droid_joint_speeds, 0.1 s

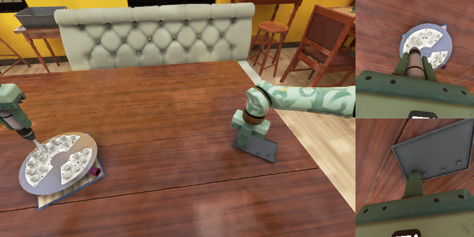R joints 93 48 -108 86 -113 79 57, 527 -300 781, -4 4 -100, -65 -76 0, 0. L joints 96 54 -83 76 123 -113 -121, 574 396 936, 0 0 -100, 1 -100 0, 32. Torso joints 268. Base. Head -8 46. Camera 176 -11 1304, 69 -10 -72, -14 -99 0

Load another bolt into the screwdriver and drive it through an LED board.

[0.03, 0.03, 0.00, 0.05, -0.01, 0.02, 0.01, 1.00, 0.00, 0.00, 0.00, 0.00, 0.00, 0.00, 0.00, 0.80, 0.000, 0.000, 0.000, 0.00, 0.00, 0.00]
